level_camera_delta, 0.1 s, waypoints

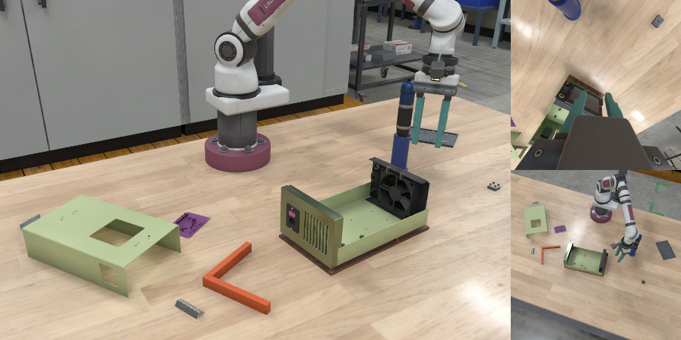R 356 430 1019, -7 99 -16, 90 -1 -44, 35. Camera 583, 0 44 90, 100 0 0

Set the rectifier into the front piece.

R517506506499489500500
